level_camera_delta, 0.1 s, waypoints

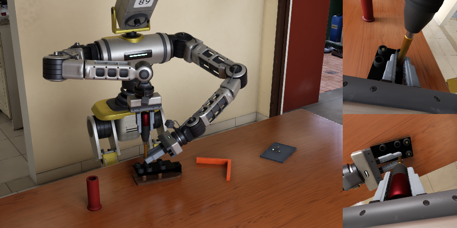R -95 720 1596, 0 100 0, -95 0 -31, 32. L -89 843 1599, -84 47 -28, -32 0 95, 15. Base. Camera 916, 0 39 92, 100 0 0

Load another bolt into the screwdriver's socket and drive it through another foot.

R499484500500499500490 L500502500500500500500 B500500500
